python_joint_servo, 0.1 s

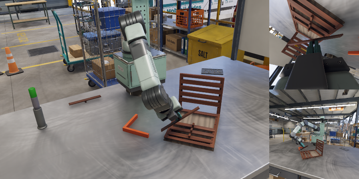R joints 29 69 15 68 18 76 -13, 505 -107 114, -26 65 -71, -37 -75 -55, 7. Camera 1164 -625 656, -80 40 -44, 47 88 -6
arm.servo_j([0.513, 1.211, 0.260, 1.180, 0.318, 1.330, -0.232])
arm.gripper.move(0.007)

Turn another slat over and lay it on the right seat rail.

arm.servo_j([0.383, 1.199, 0.195, 1.218, 0.365, 1.328, 0.076])
arm.gripper.move(0.004)
